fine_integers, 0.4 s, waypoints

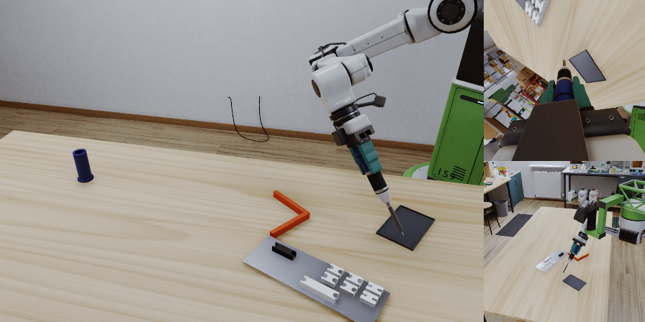R 706 56 185, -2 64 -77, -38 -72 -58, 33. Base. Camera 1478 480 721, -56 -64 -53, -75 66 0
70567,5600,18484,-24151,4745,1919,3292,0,0,0

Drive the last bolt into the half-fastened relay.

81938,13229,21801,-28873,3761,404,1485,2,0,2
